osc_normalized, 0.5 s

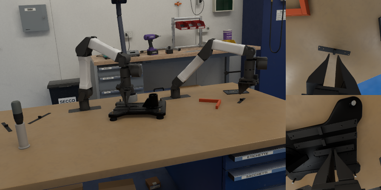R 256 -69 824, 0 0 -100, -33 -94 0, 6. L 310 625 816, 0 -2 -100, -62 78 -1, 22. Camera 1686 -300 1251, -94 22 -26, 24 97 -6

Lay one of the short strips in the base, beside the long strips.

[0.010, -0.009, -0.032, -0.016, -0.014, 0.000, 1.00, 0.000, 0.000, 0.000, 0.000, 0.000, 0.000, 0.41]
